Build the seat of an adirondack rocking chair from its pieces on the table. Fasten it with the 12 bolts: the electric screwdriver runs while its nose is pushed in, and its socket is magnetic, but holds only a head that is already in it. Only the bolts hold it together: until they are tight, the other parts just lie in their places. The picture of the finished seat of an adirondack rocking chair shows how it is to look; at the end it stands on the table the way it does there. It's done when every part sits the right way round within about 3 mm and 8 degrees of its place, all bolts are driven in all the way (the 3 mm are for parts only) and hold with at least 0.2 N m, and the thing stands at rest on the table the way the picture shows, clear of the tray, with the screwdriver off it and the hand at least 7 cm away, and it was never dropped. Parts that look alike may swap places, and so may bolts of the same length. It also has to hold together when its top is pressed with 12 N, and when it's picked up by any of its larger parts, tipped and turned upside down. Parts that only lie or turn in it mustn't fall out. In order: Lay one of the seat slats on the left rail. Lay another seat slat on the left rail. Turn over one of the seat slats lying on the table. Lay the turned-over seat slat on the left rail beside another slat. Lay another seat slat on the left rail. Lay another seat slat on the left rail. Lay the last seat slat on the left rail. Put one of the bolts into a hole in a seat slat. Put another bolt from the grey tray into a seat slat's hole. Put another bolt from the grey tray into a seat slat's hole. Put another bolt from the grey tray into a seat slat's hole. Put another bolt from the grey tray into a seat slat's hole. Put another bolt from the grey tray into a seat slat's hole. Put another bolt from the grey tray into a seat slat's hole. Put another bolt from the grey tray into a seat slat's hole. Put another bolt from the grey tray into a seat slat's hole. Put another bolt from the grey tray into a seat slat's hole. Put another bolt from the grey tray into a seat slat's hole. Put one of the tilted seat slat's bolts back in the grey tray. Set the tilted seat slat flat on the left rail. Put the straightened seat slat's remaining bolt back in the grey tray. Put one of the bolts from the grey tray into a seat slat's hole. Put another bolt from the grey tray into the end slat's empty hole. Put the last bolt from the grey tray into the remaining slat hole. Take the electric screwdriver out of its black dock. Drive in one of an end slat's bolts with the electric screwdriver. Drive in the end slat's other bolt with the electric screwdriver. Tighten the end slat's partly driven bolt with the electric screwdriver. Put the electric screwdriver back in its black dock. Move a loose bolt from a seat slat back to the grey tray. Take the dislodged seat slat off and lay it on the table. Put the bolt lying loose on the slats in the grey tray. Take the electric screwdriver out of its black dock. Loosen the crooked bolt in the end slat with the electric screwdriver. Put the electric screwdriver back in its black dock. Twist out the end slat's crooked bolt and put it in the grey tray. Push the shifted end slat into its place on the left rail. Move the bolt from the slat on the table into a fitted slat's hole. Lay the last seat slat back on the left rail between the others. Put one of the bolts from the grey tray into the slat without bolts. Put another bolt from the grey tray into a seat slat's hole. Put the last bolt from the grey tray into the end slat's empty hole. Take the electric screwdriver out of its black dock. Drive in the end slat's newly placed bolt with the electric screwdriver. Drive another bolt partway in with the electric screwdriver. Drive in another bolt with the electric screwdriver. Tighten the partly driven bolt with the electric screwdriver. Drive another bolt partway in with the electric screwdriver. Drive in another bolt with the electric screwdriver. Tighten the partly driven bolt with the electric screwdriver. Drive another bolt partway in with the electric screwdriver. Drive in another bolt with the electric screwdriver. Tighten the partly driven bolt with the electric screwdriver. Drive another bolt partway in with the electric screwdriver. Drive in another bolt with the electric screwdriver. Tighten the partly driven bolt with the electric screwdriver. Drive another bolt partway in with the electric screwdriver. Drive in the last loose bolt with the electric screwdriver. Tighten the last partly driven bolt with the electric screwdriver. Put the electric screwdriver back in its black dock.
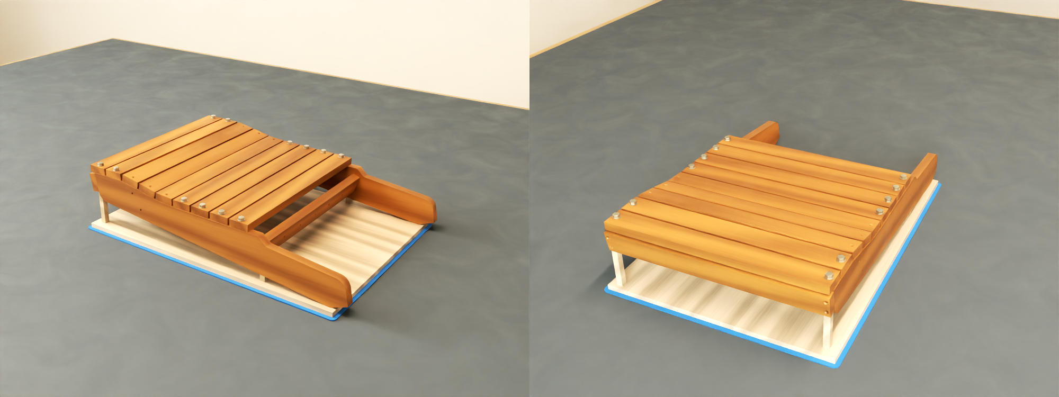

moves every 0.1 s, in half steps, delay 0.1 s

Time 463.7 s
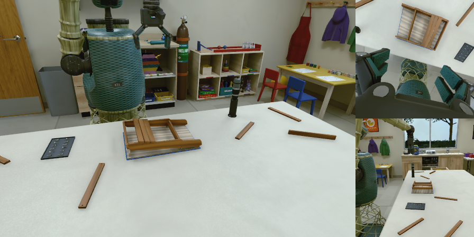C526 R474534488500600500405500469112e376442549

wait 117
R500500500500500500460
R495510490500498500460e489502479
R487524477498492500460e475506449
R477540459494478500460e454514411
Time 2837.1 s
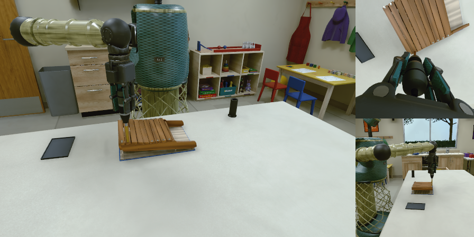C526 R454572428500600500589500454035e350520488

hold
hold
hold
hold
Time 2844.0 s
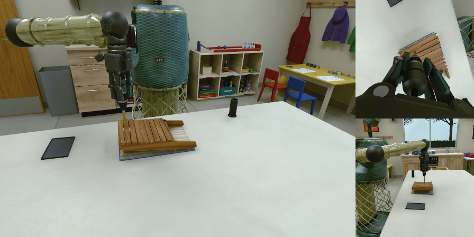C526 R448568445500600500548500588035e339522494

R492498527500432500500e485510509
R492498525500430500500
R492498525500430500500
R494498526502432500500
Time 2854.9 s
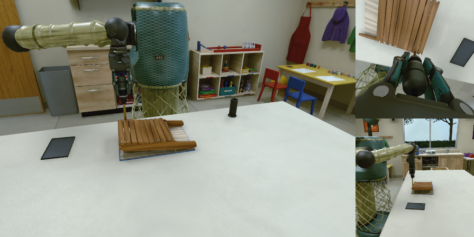C526 R442573474500600500403500474035e327529504

hold
R502498500
R502486500e502500498
R500482502
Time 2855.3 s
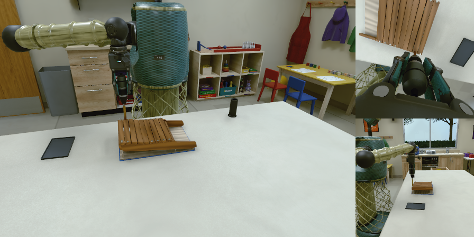C526 R442572474500600500403500474035e327529504

R500486502
hold
hold
hold
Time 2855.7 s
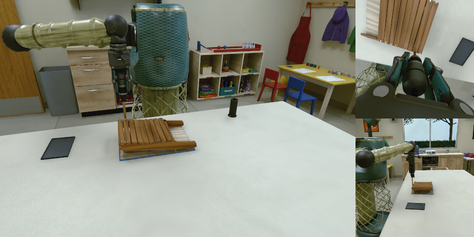C526 R442571474500600500403500474035e327529504

hold
hold
hold
hold
hold
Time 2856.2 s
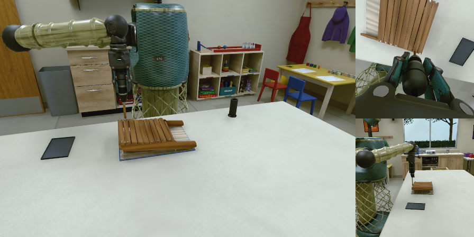C526 R442571474500600500403500474035e327529504

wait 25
R502494498
R505484490
R510476475
R519482449
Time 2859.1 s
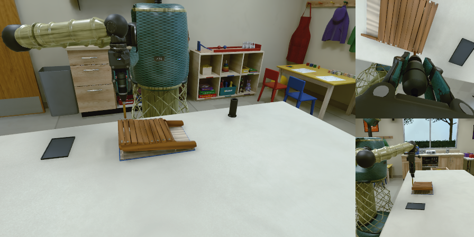C526 R443570473500600500403500474035e327528504

R527492424
R531498412e548504461
R530498410
R530498410
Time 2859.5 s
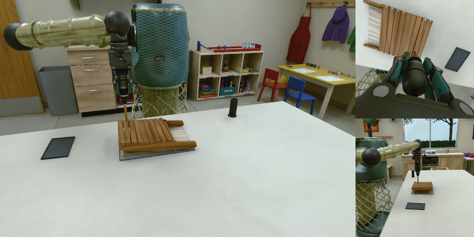C526 R447568458500600501403500474035e335527497

R531498414
R531496416e552502467
R529498420
R524504438
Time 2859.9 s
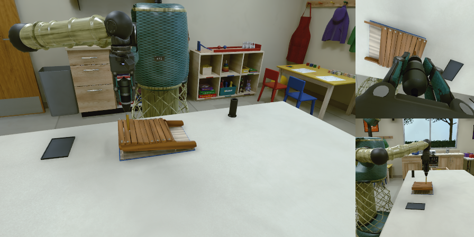C526 R454568439500600501403500474035e346527490

R515506459
R507508484
R502500496
hold
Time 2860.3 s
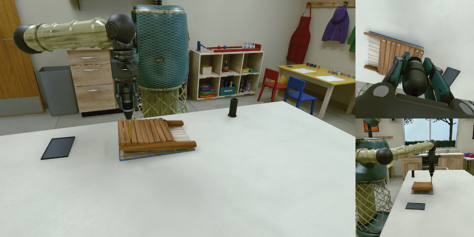C526 R457570429500600500403500474035e352527486

hold
hold
R502498500
hold
hold
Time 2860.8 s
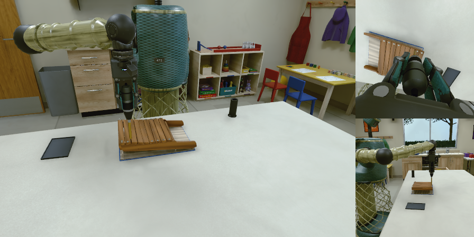C526 R457570429500600500403500474035e352527486

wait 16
R496494498
R490492493
R488498493
R490508495
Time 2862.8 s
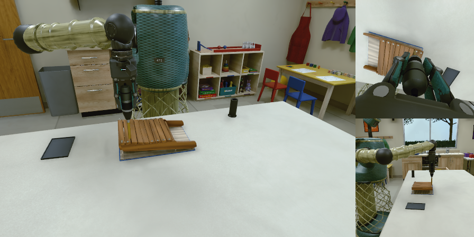C526 R456569429500600500403500474035e351527486

R494512496
R498508498
hold
R502500502
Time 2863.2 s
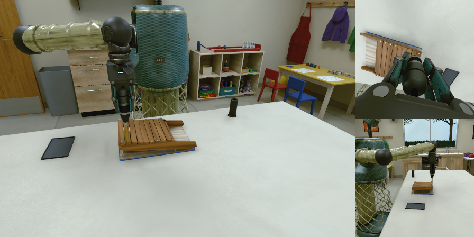C526 R454572428500600500403500474035e350528487

R502500500
R502500498
R502498500
R504498502
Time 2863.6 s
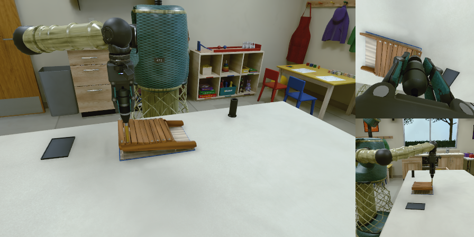C526 R455572427500600500403500474035e351528486

R502498504
hold
R500496504
R498496502
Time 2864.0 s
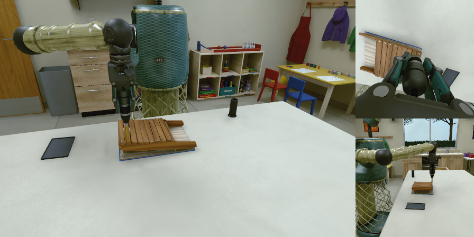C526 R455572428500600500403499474035e351528487

hold
R498496498
hold
R502496498
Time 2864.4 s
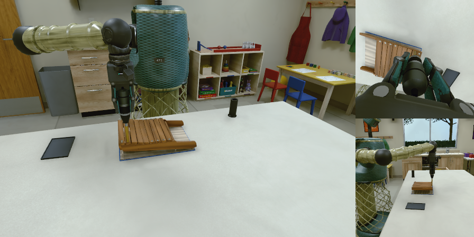C526 R454572428500600499403500474035e350528487

hold
R504498500
R502498502
hold
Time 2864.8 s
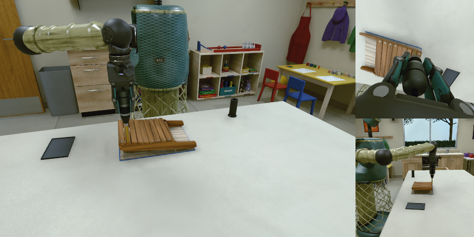C526 R455572427500600500403500474035e351528486

R500500502
R500500500
R500502500
R500504500
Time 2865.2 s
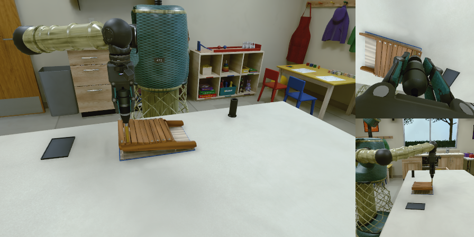C526 R455572428500600500403500474035e351528487

hold
hold
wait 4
R502506500
R502508500
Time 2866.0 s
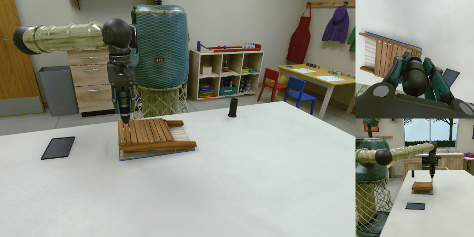C526 R455573428500600500403500474035e350528487

R500508500
R500508500
hold
hold
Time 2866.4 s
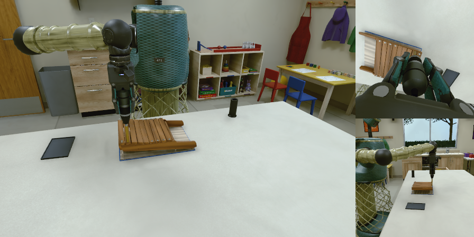C526 R455573428500600500404500473035e350528487

hold
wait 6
R500504500
R502492500
R502482500
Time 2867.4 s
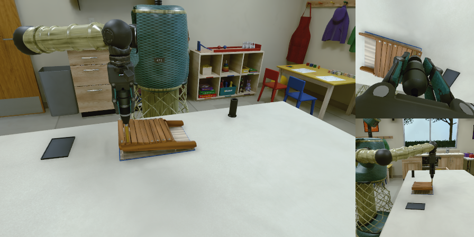C526 R455573428500600500403500474035e350528487

R502486502
R500488502
R500494502
hold
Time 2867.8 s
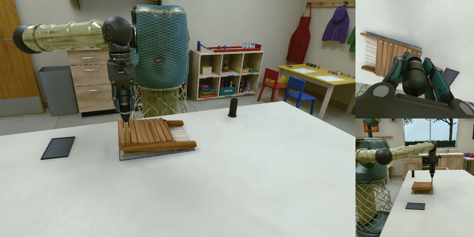C526 R455571428500600500403500474035e351527487

hold
hold
hold
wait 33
R494490498
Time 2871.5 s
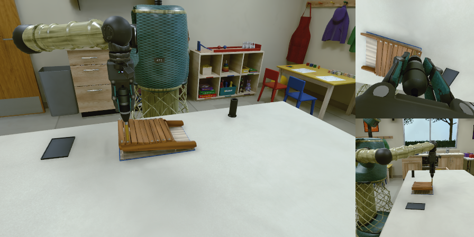C526 R455571428500600500403500474035e351527487

R486484497
R478486495e488502507
R476496495
R484504495
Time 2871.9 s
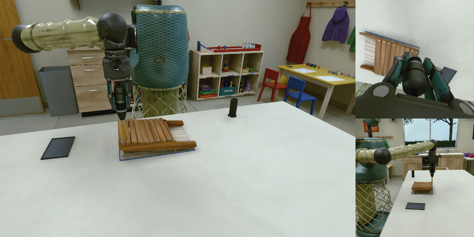C526 R452569427500600500403500474035e349527488

R494502498
R500502500
R500500502
R500500502
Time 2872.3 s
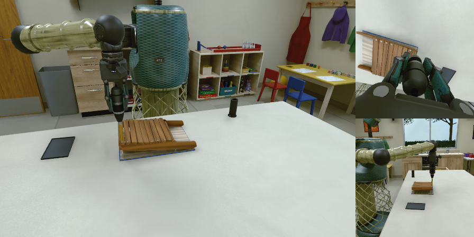C526 R450570426500600500403500474035e348528488

hold
R500498500
R498498502
R496498502
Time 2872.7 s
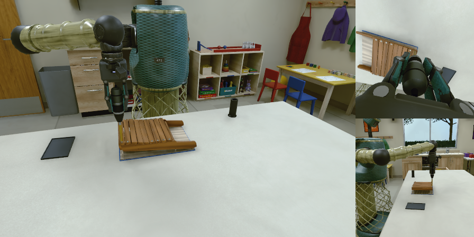C526 R449571426500600500403500474035e347528489

R496498500
R498498498
R500500496
hold
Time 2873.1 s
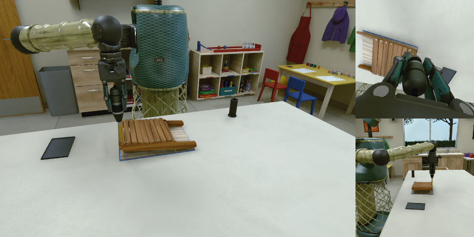C526 R449571426501600500403501474035e347528489

R504498500
R504496502
R504498502
R502498504
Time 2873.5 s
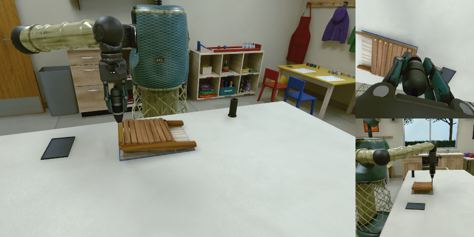C526 R449571426500600500403500474035e347528489

hold
R500498502
R498498500
hold
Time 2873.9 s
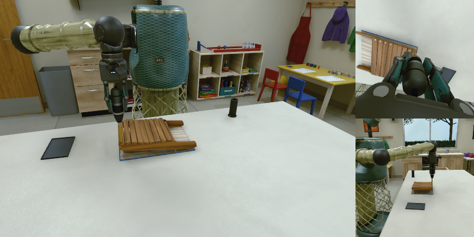C526 R449571426500600499403500474035e347528489

R500500500
hold
hold
hold
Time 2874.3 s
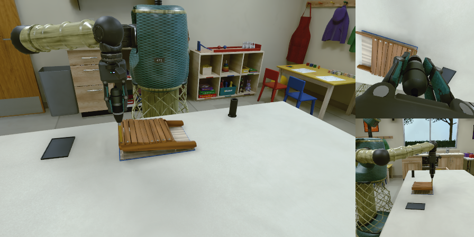C526 R449571426500600500403500474035e347528489

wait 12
R502502500
R502504500
hold
R500504500
hold
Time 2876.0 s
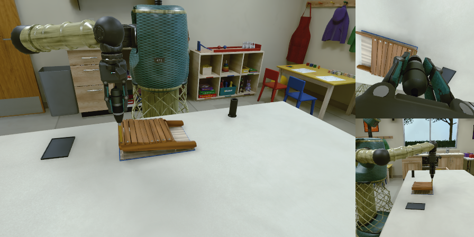C526 R449571426500600500403500474035e347528489

hold
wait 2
R500506500
R500508500
hold
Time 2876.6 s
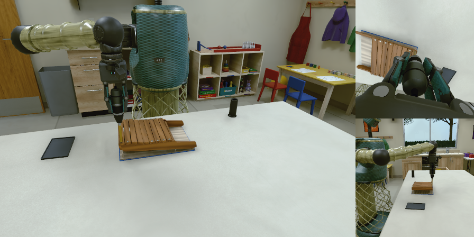C526 R449572426500600500403500474035e347528489

R502508500
hold
hold
R500506500
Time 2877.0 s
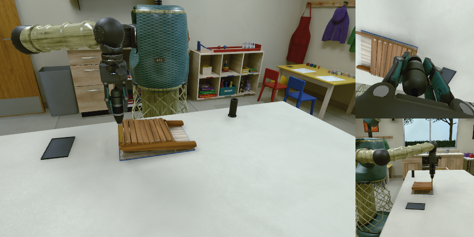C526 R449572426500600500403500474035e347528489

hold
hold
hold
hold
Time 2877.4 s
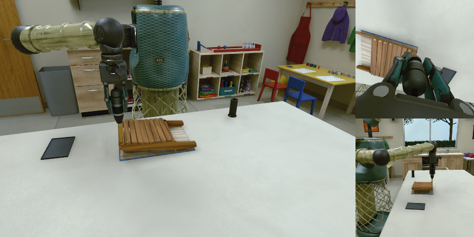C526 R449572426500600500403500474035e347528489

hold
hold
hold
hold
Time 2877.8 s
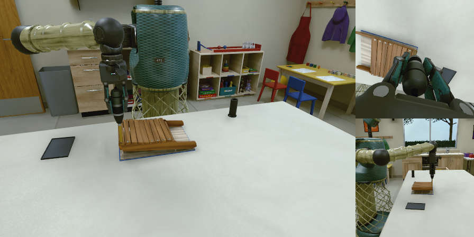C526 R449572426500600500403500474035e347528489

hold
hold
hold
hold
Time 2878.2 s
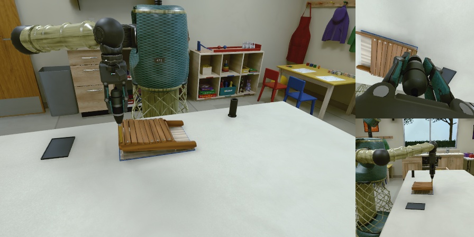C526 R449572426500600500403500474035e347528489

hold
hold
hold
hold
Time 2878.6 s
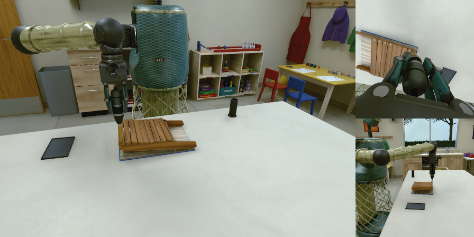C526 R449572426500600500403500474035e347528489

hold
hold
R500500500
R500490500
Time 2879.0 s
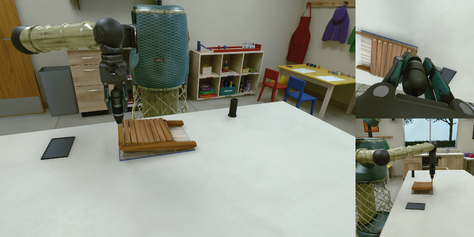C526 R449572426500600500403500474035e347528489

R500484500
hold
hold
R502496502
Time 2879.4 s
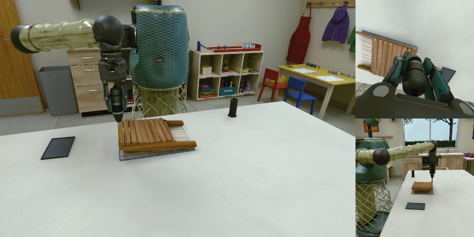C526 R449570426500600500403500474035e347527489

hold
hold
hold
hold
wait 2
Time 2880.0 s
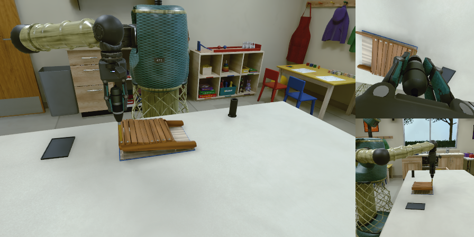C526 R449570426500600500403500474035e347527489

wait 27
R500496502
R499486510
R495474522
R485476547e473498518
R476488572
